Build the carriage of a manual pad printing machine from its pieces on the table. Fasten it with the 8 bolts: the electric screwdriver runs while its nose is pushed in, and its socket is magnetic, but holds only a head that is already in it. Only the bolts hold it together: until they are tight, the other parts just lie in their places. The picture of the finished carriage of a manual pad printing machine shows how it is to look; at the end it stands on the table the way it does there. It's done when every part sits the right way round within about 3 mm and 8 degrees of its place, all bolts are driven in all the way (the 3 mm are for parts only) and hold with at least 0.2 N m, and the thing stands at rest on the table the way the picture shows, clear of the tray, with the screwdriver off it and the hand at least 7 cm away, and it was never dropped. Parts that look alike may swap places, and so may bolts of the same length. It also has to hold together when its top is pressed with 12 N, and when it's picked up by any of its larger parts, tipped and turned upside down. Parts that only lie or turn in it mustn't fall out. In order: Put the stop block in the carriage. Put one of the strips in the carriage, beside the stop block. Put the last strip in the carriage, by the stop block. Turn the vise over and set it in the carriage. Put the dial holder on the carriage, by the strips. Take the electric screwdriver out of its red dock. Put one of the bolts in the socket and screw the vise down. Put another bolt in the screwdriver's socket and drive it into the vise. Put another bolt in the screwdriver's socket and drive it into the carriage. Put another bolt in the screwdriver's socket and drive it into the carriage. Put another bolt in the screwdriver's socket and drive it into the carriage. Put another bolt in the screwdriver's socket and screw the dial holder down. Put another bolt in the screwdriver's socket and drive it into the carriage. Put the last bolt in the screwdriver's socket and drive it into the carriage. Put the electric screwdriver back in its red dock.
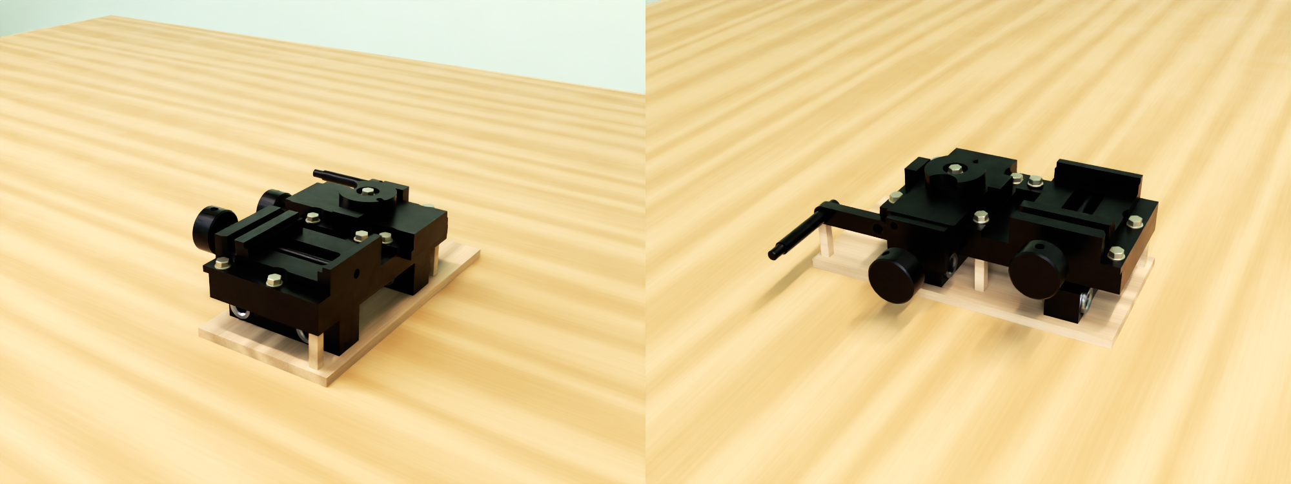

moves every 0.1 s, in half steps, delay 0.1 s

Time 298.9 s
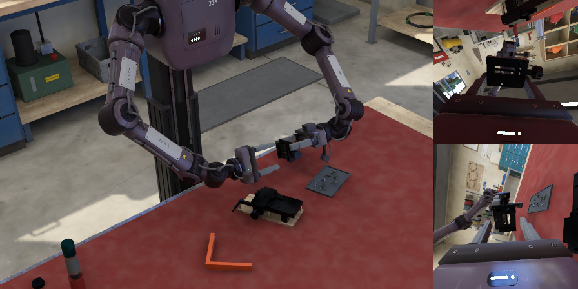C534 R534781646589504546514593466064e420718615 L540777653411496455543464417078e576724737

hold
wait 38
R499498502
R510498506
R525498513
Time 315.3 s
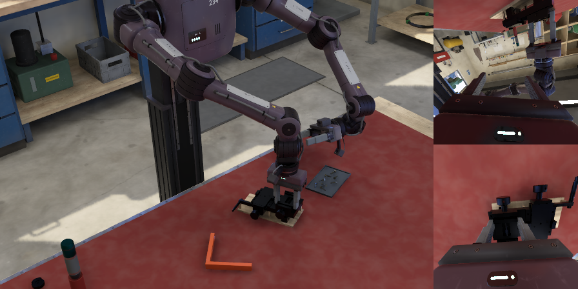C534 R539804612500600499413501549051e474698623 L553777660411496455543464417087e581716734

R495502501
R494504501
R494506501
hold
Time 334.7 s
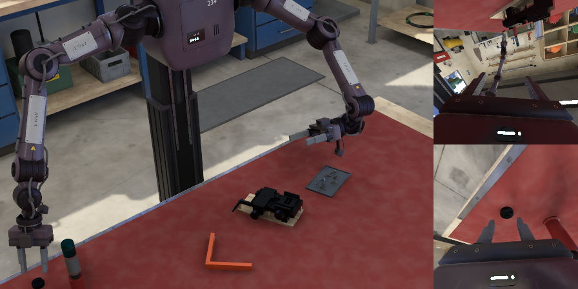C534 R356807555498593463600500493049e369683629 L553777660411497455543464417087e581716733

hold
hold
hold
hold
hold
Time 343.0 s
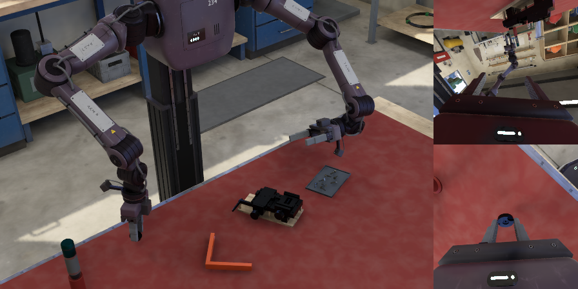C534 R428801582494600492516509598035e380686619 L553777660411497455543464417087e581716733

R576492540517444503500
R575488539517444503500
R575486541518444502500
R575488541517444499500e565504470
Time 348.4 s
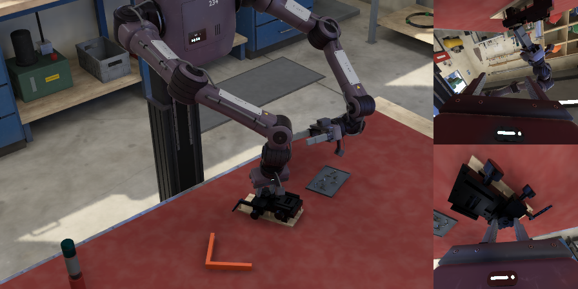C534 R523802624488593536405499470035e470698619 L553777660411496455543464417087e581717734

R497504501
R496504500
R495506501500500500500
hold
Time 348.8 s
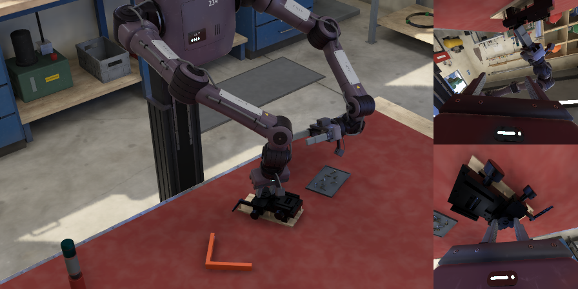C534 R523802624488592536405500470035e470698620 L553777661411496455543464417087e581717733

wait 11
R495504501
R495498501
R495492501
R496486502
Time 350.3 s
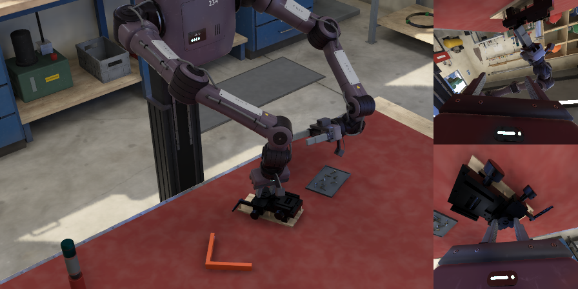C534 R523802624488592536405500470035e470698619 L553777660411496455543464417087e581717733

R496480502
R494478501
R496482500
R496490500
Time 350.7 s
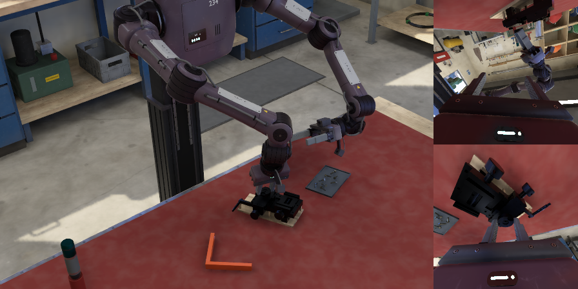C534 R523798624488593536405500470035e468696617 L553777660411496455543464417087e581717734

hold
R496498502
hold
hold
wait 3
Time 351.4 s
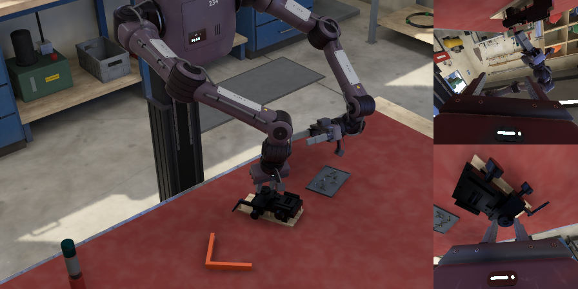C534 R523798624488593536405499470035e468696617 L553777660411496455543464417087e581717734

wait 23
R495502501
R495508501
R495512501
R496512502
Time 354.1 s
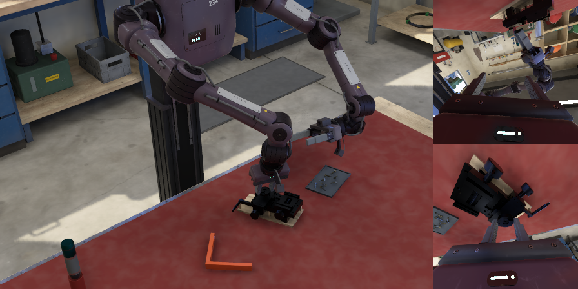C534 R523799624488592536405499470035e469697618 L553777660411496455543464417087e581717734

R496510502
R498508503
R498506503
R498506503
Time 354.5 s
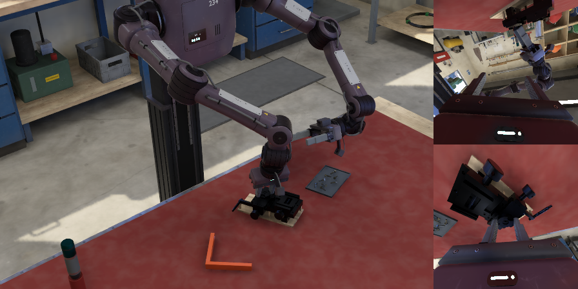C534 R523802624488592536405499470035e470698619 L553777660411496455543464417087e581717734

R496504502
R496504500
hold
hold
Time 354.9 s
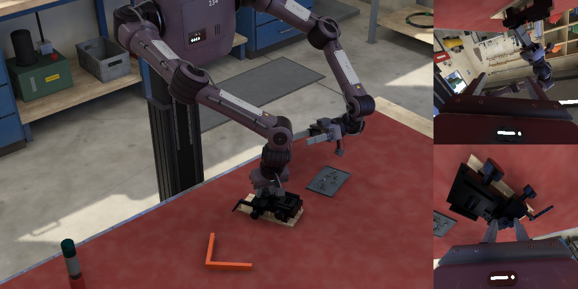C534 R523802624488592536405500469035e470699620 L553777660411496455543464417087e581717733

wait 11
R497504501498500499515
R497504501498500499511
hold
hold
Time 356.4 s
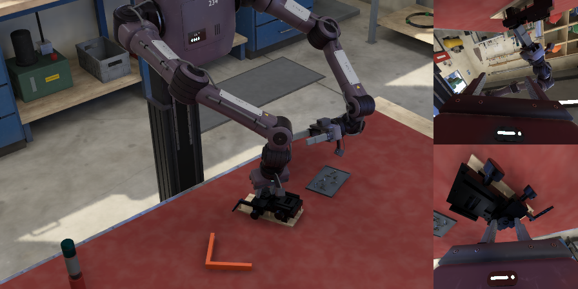C534 R523803624488592536405500469046e470699620 L553777660411496455543464417087e581717733

R497492501
R496476502502500501500
R496462502
R497450501
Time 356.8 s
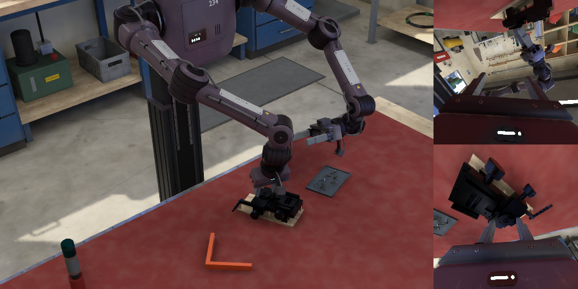C534 R523800624488592537405499469046e470698619 L553777660411496455543464417087e581717734

R496452500e494468487
R495474501
R496492502
hold
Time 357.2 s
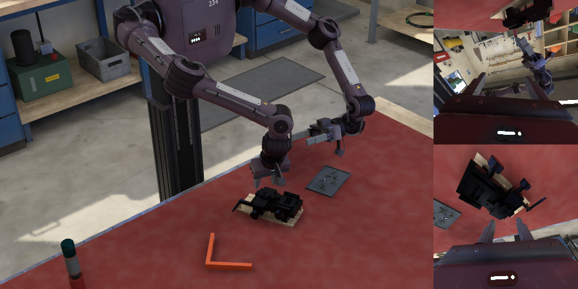C534 R523792624487592537405499469046e468692616 L553777660411496455543464417087e581717734

hold
hold
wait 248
R496494502 L496492500e498494492
R496480502e506484506 L496480500e498480492
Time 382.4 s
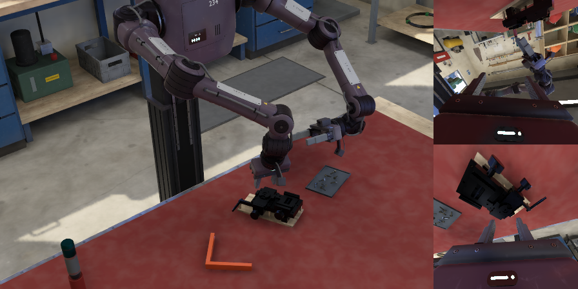C534 R523792624487592537405499469046e468692616 L553777660411496455543464417087e581716734

R496464500e506468506 L496464502e499464490
R496454500e506456506 L496452502e499454490
R495452501e506454506 L495450501e496452491
R496458502e506460506 L495456501e496456491
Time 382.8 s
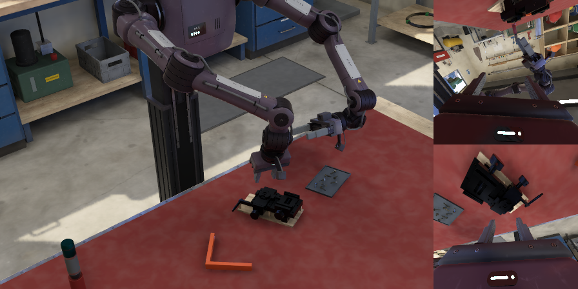C534 R523784624487592537405499469046e468682616 L553769660411496455543464417087e581707734

R496470502 L495470501e498468492
L496486500
hold
R497498501
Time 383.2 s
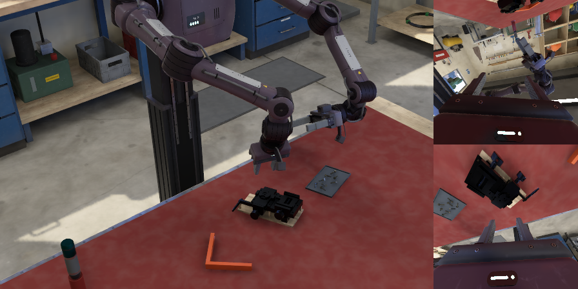C534 R523779624487592537405499469046e468679616 L553764660411496455543464417087e581703733

hold
hold
hold
hold
hold
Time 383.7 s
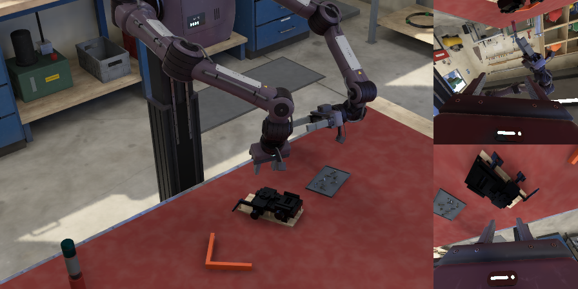C534 R523779624487592537405499469046e468679616 L553764660411496455543464417087e581703734

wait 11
R488488497500500500506
R472470488498500499500e478474479
R449462471
R423472453497500498500e434466462
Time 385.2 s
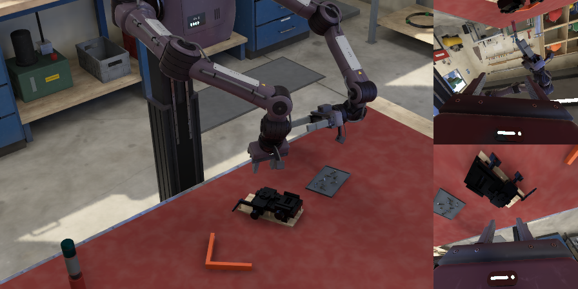C534 R520775622488593536405499469050e461674611 L553764660411496455543464417087e581703734

R408480444495500497500
R407484445495500497500
R409486446494500499500
R408490444494502499500
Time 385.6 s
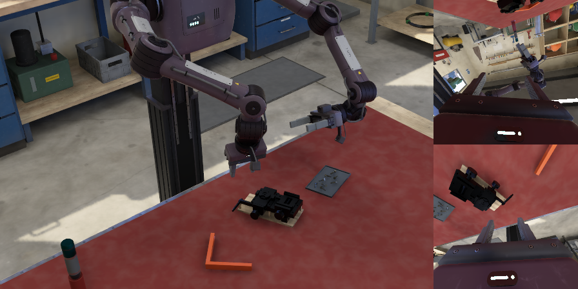C534 R501771610490594532405500469052e442668603 L553764660411496455543464417087e581703733

R409488442494502499500 L498498503
R411484446494500499500
R411482446491500499500e436476498
R411482446491500499500
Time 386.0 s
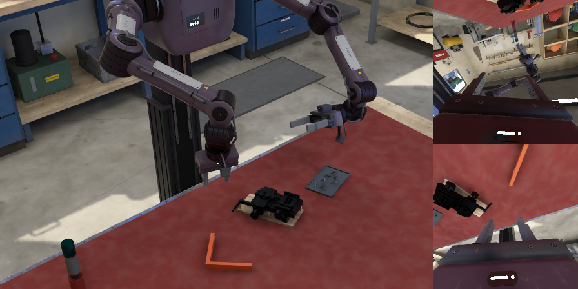C534 R481768597491596527405500470052e424663602 L553764660411496455543464417087e581703733

R412482444492500498500
R413486447492500498500
R411486446490500496500
R415484443490502496500
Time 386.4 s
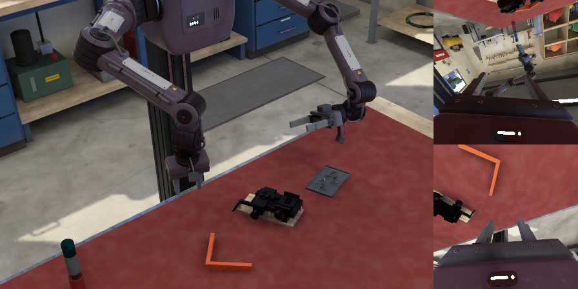C534 R462765584493598521405500470052e408660604 L553764660411496455543464417087e581703733

R417482444489502498500
R413484447491500499500
R412486448491500499500
R410486447491500499500
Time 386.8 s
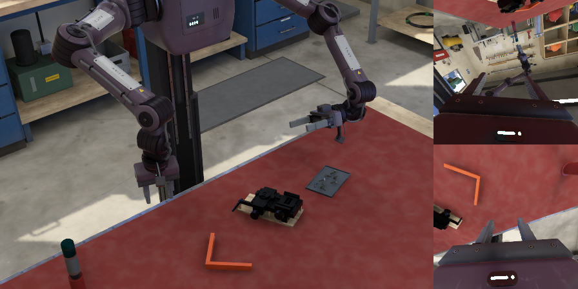C534 R443762571496599514404500471052e396659608 L553764660411496455543464417087e581703733

R410484447490500496500
R410484447490502496500
R411482443492502498500
R415482439494500499500
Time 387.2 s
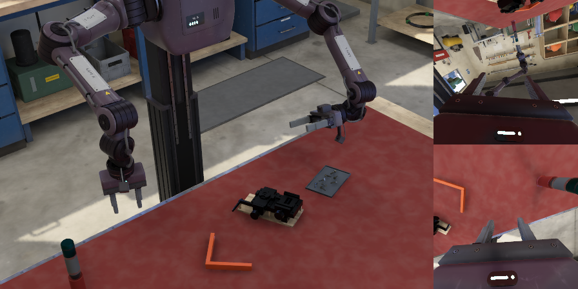C534 R425759560498600508404500471052e389660612 L553764660411497455543464417087e581703733

R420482439494500499500
R419486445491500499500
R415488451
R417488452494500499500
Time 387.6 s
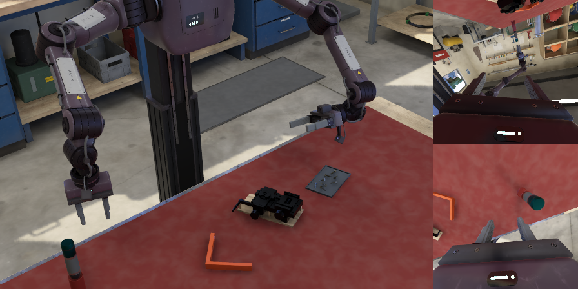C534 R404756545500600503404501472052e389660612 L553764660411497455543464417087e581703733

R435494458
R457508474
R478510489497500501500
R491504499
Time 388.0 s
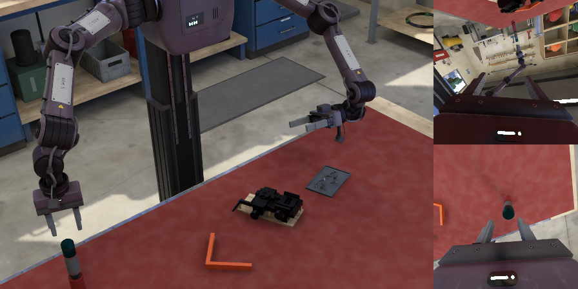C534 R392756537501600501404501472052e395663609 L553764660411497455543464417087e581703733

hold
hold
hold
R502496504
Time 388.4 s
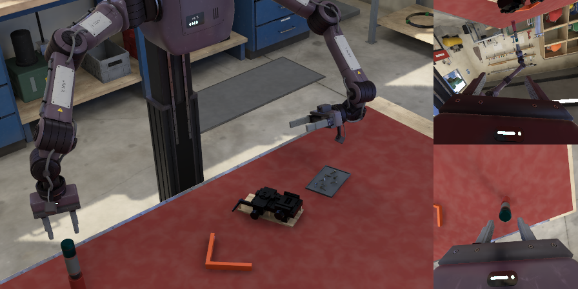C534 R391757536501600500404501472052e395663609 L553764660411497455543464417087e581703733

hold
hold
hold
hold
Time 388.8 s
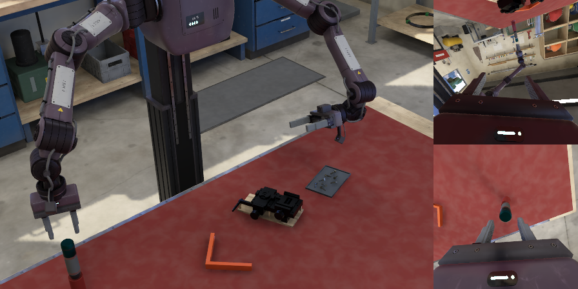C534 R391757536501600500404501472052e395663609 L553764660411497455543464417087e581703733

hold
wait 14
R500506504
R499524506
R501542505e521536492
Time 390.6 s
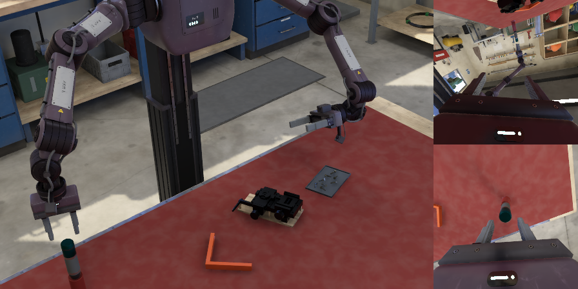C534 R391759536501600500404501472052e396665608 L553764660411497455543464417087e581703733

R503558502
R505566503499502502500
R505564503
R502556504500500500500
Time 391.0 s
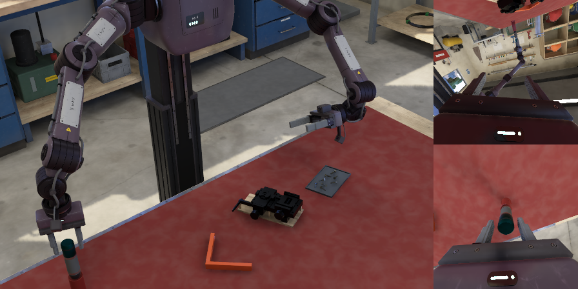C534 R392772536500600500404500473052e400672607 L553764660411497455543464417087e581703733

R501546503
R501536503
R498526503e521530501
R500516504
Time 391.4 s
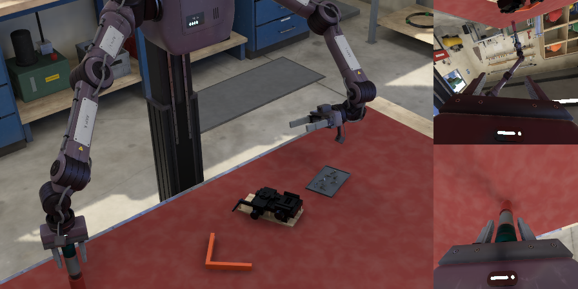C534 R391783536501600501404501472052e409684607 L553764660411497455543464417087e581703733

R501510505
R501506505
hold
hold
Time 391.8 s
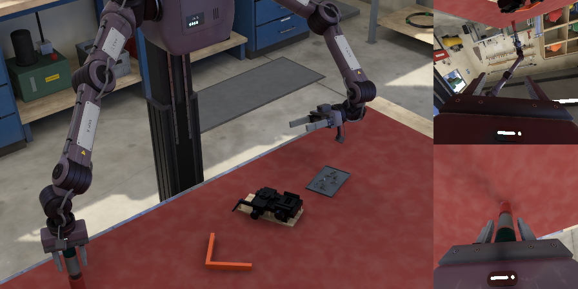C534 R391785536501600500404501472052e410685607 L553764660411497455543464417087e581703733

hold
R501502505500500500460
R501502505500500500460
R503502507500500500460
hold
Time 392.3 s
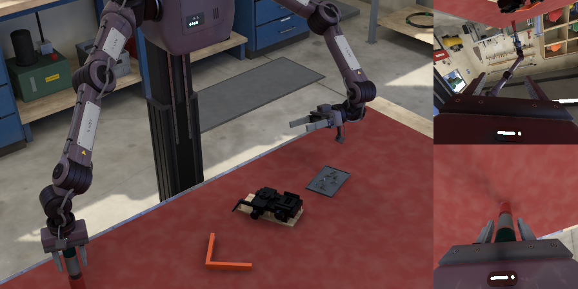C534 R391785536500600500404500472038e410685607 L553764660411497455543464417087e581703733

R500502507500500500462
hold
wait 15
R501500505
R501490505
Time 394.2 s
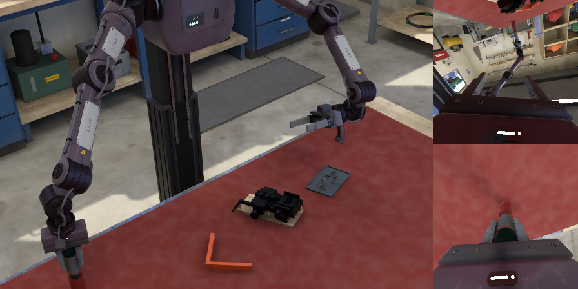C534 R391785536500600500404500473034e410685607 L553764660411496455543464417087e581703733

R501476505
R502452508
R500432512
R502422513
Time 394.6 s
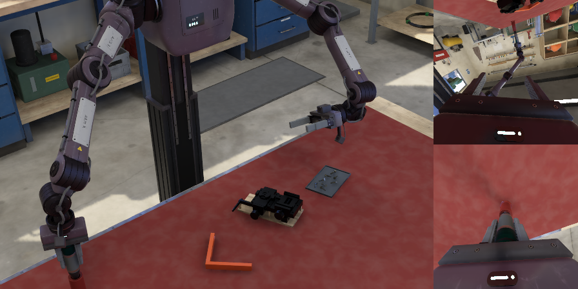C534 R391781535500600500404500472034e406680606 L553764660411497455543464417087e581703733

R503422511
R502422508
R500424507
R501430506
